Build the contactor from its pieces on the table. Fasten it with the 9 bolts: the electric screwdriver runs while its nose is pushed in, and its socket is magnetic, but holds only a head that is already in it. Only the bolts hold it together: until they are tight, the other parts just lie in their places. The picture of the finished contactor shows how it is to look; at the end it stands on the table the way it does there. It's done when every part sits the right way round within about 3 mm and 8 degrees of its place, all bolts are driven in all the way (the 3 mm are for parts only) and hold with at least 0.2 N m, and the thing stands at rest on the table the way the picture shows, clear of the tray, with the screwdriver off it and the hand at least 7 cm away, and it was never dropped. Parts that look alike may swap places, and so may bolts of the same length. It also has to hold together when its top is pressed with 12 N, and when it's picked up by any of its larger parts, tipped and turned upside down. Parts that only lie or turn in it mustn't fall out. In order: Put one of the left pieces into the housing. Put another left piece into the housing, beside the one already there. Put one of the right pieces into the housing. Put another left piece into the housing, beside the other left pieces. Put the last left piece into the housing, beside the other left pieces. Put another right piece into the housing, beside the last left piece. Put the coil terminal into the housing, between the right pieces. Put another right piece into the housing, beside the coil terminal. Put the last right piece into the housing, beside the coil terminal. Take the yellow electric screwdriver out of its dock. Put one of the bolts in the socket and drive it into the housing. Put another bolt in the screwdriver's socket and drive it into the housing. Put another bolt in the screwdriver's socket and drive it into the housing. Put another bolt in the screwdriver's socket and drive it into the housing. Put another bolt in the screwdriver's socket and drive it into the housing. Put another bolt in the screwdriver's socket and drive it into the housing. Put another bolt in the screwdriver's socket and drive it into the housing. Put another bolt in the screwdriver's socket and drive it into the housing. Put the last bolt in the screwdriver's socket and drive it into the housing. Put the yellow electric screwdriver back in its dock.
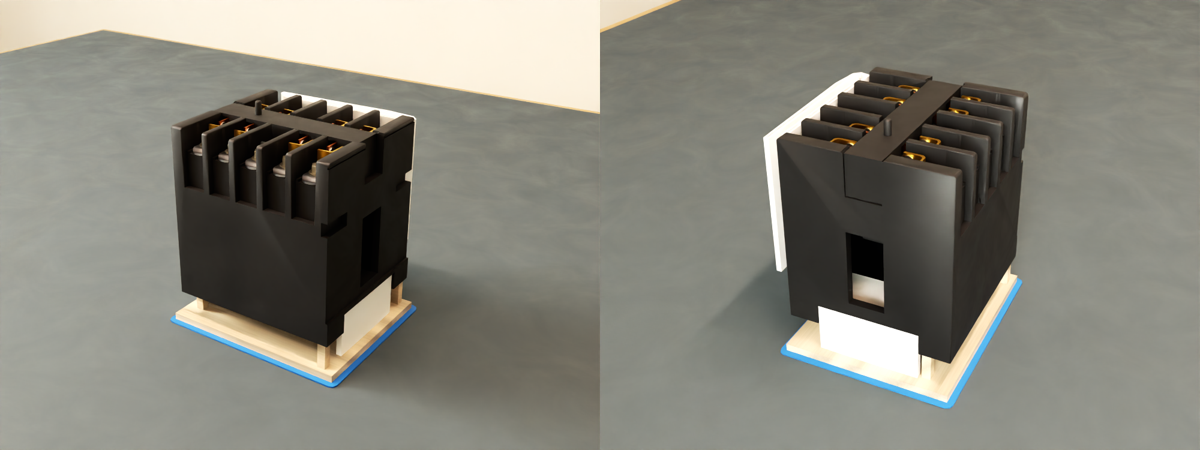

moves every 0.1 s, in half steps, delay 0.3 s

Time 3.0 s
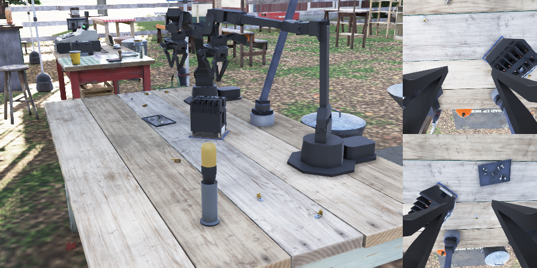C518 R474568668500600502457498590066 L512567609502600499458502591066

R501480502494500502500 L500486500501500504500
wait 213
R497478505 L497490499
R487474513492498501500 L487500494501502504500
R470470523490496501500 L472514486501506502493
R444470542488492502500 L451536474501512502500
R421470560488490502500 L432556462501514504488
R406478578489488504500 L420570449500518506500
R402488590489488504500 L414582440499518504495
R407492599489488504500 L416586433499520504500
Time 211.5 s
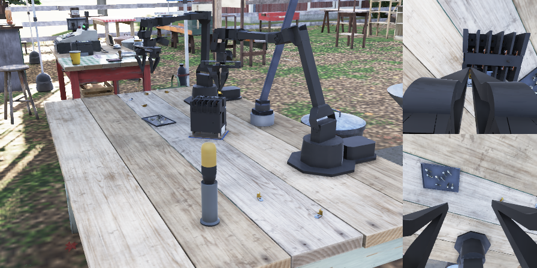C518 R436579721496600494433502574066 L515586648497599488402499517002

hold
hold
hold
hold
hold
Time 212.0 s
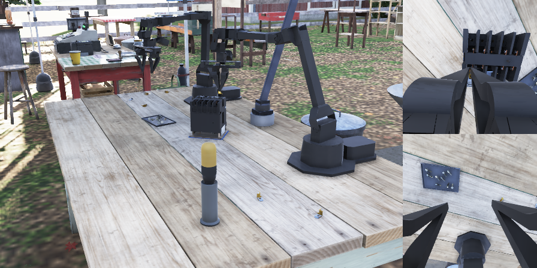C518 R436579721496600494433502574066 L515586648497599488402499517002

hold
hold
hold
hold
hold
hold
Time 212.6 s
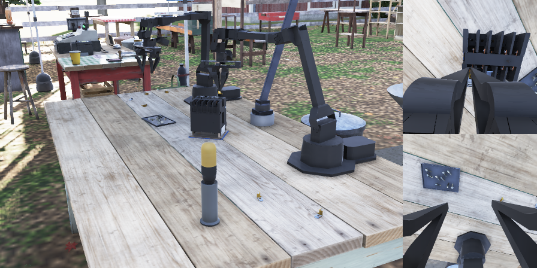C518 R436579721496600494433502574066 L515586648497599488402499517002

hold
hold
hold
hold
hold
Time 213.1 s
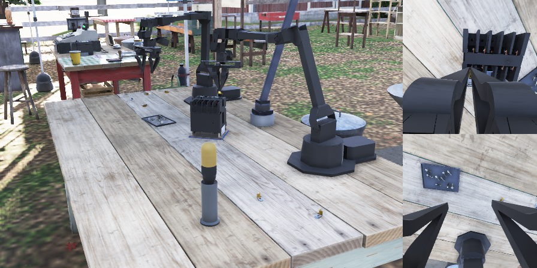C518 R436579721496600494433502574066 L515586648497599488402499517002

hold
hold
hold
hold
hold
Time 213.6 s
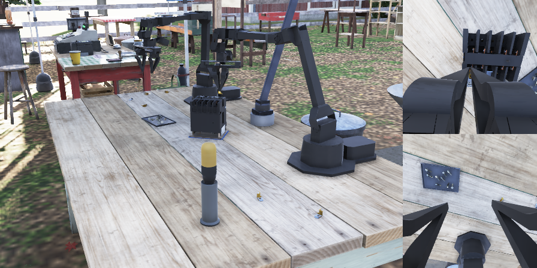C518 R436579721496600494433502574066 L515586648497599488402499517002

hold
hold
hold
hold
hold
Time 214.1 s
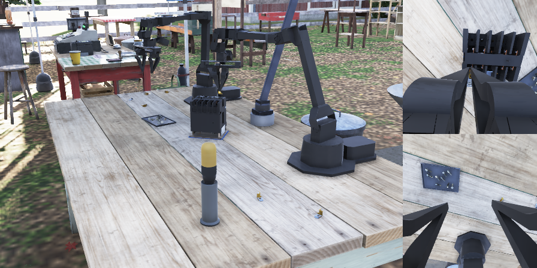C518 R436579721496600494433502574066 L515586648497599488402499517002

hold
hold
hold
L498484507502500506500
L499490504498498507500
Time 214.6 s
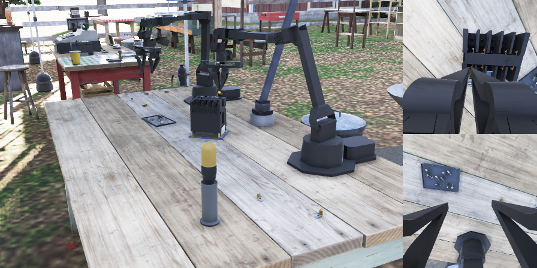C518 R436579721496600494433502574066 L515586648497599488402499517002

L499496504495498510500
L503502508492498515500
L503508508491500516500
L504516507492500513500
L504520505
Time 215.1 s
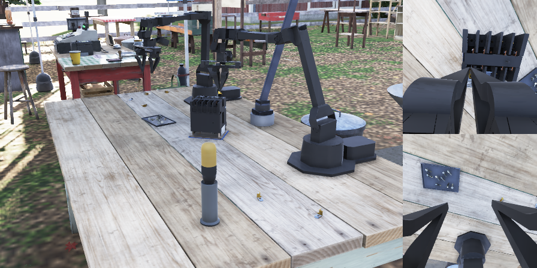C518 R436579721496600494433502574066 L515586648494599486401497516002

L501522502
L500518500499500504500
L500510500
L501504502
hold
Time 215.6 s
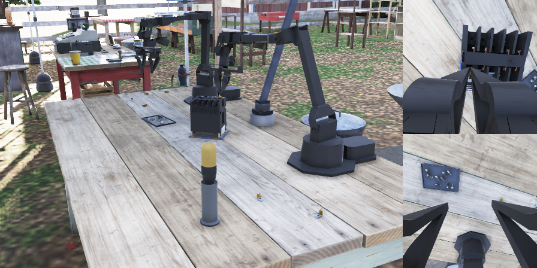C518 R436579721496600494433502574066 L516591649489598481402492517002

hold
hold
hold
hold
hold
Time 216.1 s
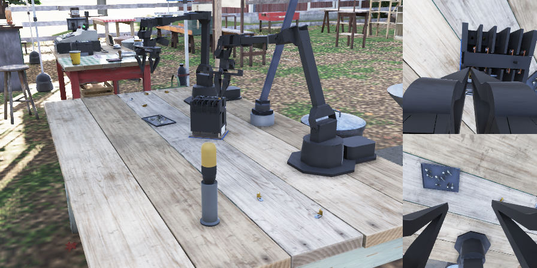C518 R436579721496600494433502574066 L516592649488597481402491517002

hold
hold
hold
hold
hold
hold
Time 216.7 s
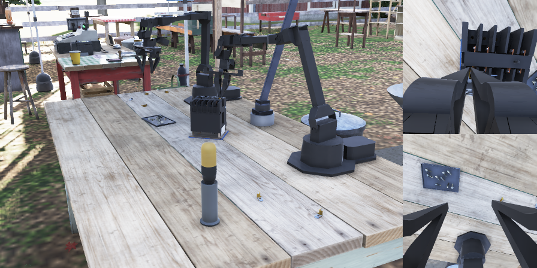C518 R436579721496600494433502574066 L516593649488597481402491517002

hold
hold
hold
hold
hold
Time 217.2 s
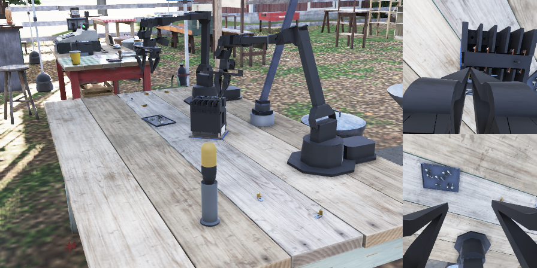C518 R436579721496600494433502574066 L516593649488597481402491517002

hold
hold
hold
hold
hold
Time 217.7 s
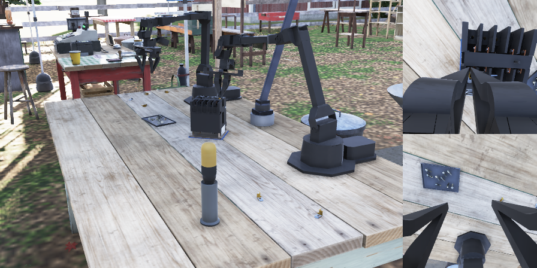C518 R436579721496600494433502574066 L516593649488597481402491517002

hold
hold
hold
hold
hold
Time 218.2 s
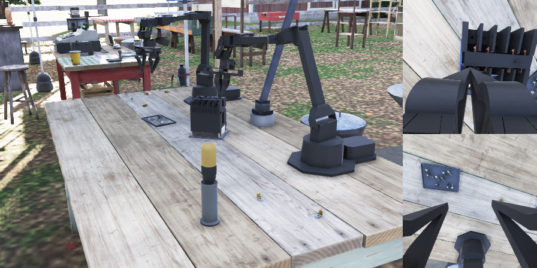C518 R436579721496600494433502574066 L516593649488597481402491517000

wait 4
L500492500503500501514
L500492500503500501508
L501490502
L503486501503500501500
L501480502
L501464502505500503500
L499446503506502504500
L497434505509502508500
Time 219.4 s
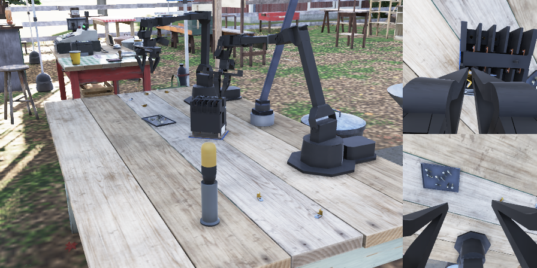C518 R436579721496600494433502574066 L515593649487597481402491517005

L497432505
L497438503
hold
hold
hold
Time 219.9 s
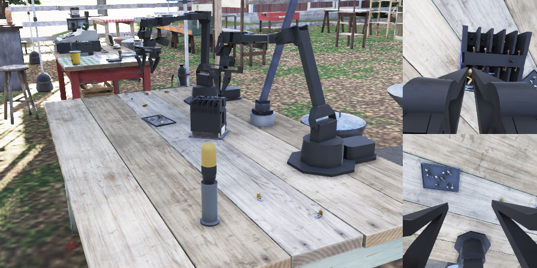C518 R436579721496600494433502574066 L516589649488597481402491517006

hold
hold
hold
hold
hold
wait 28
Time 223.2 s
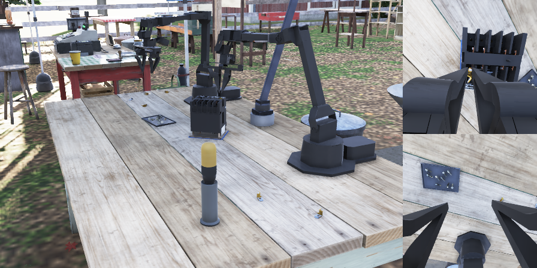C518 R436579721496600494433502574066 L516587649488598482402491517006

hold
hold
hold
hold
hold
hold
hold
hold
hold
hold
hold
hold
hold
hold
hold
hold
hold
hold
hold
hold
hold
hold
hold
hold
hold
hold
hold
hold
hold
hold
hold
hold
hold
hold
hold
hold
hold
L499466503
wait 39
L499468503506502506503
L499468503506506506500
L500466500504514507506
L500466500504532511500
L501466502503552514509
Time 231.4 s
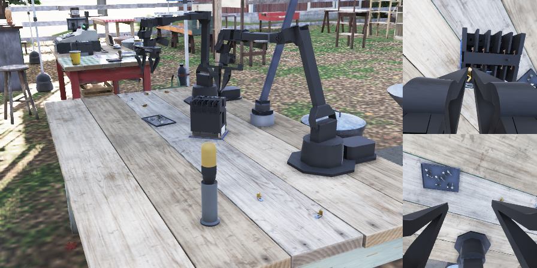C518 R436579721496600494433502574066 L516587649487598482402491517008

L501470504500576519500
L503474508497594522508
L503476508492606526500
L504478507489610529505
L509478508485610530500
